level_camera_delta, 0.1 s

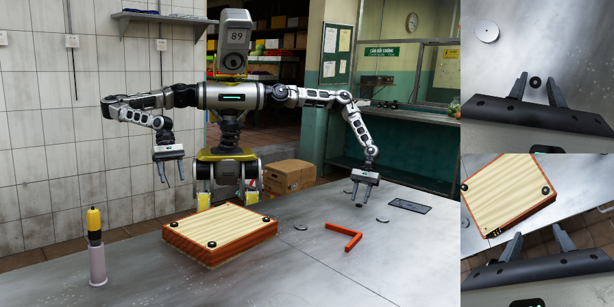R -199 415 1246, 23 86 -45, -89 0 -45, 61. L 553 554 1435, -31 86 -40, -79 0 61, 39. Base. Camera 587, 0 25 97, 100 -2 0

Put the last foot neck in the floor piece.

R500500500 L500510500500500500500 B500500500
